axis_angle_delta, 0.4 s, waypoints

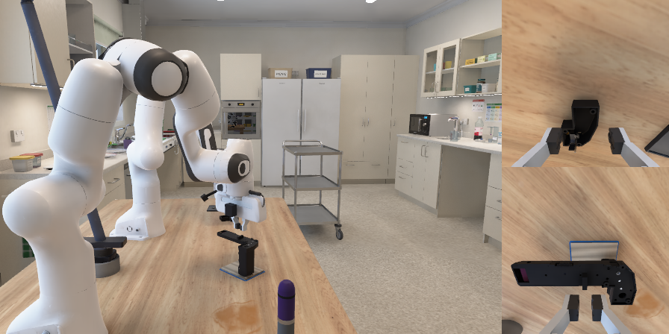R 443 7 143, 0 0 -100, 69 -72 0, 14. L 376 511 53, 0 0 -100, -32 95 0, 52. Camera 425 -1118 524, 5 99 -16, 100 -5 0

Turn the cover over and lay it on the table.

right position: 0.0 0.0 0.0
left position: 0.0 0.0 -2.9
